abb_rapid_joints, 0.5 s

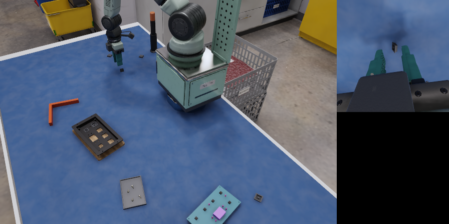R joints 63 47 2 120 -4 13 -59, 192 -379 829, 0 1 -100, 1 -100 -1, 32. Camera 575 795 1602, -37 -62 -69, -86 51 0
MoveAbsJ [62.7,47.3,1.5,120.3,-3.6,12.6,-58.8], vmax, fine, tool0;
g_MoveTo 31.6;

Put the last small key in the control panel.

MoveAbsJ [64.3,50.0,0.9,119.4,-4.3,10.6,-59.6], vmax, fine, tool0;
